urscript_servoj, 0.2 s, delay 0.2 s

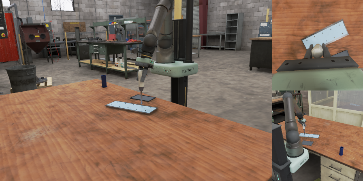R joints -49 40 -17 97 -3 28 40, 555 324 935, 34 -1 -94, -1 -100 1, 30. Torso joints 556. Base. Camera 1337 1317 1209, -58 -77 -26, -79 61 -3
servoj([-0.8579, 0.7032, -0.2995, 1.6928, -0.0506, 0.4874, 0.7042])
rq_move(186)
set_torso([0.556])
set_base([0.000, 0.000, 0.0000])

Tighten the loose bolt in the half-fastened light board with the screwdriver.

servoj([-0.8610, 0.7002, -0.3007, 1.6996, -0.0515, 0.4854, 0.7063])
rq_move(255)
